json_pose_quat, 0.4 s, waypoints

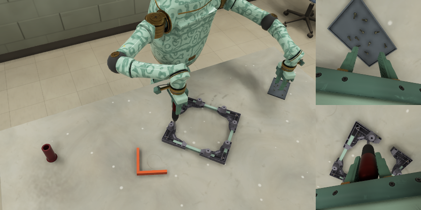R 474 -420 179, 0 1 -100, -95 30 0, 32. L 625 219 47, 0 0 -100, 85 -53 0, 46. Base. Camera 1022 -974 1086, -51 42 -75, 63 77 0
{"right": {"position": [0.474, -0.420, 0.179], "rotation": [0.003, -0.590, 0.807, 0.005], "gripper": 0.032}, "left": {"position": [0.625, 0.219, 0.047], "rotation": [0.000, -0.875, -0.483, 0.001], "gripper": 0.046}, "base": [0.000, 0.000, 0.000]}

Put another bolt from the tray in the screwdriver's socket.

{"right": {"position": [0.474, -0.419, 0.221], "gripper": 0.000}, "left": {"position": [0.623, 0.221, 0.014], "rotation": [0.001, -0.909, -0.418, 0.002], "gripper": 0.008}}
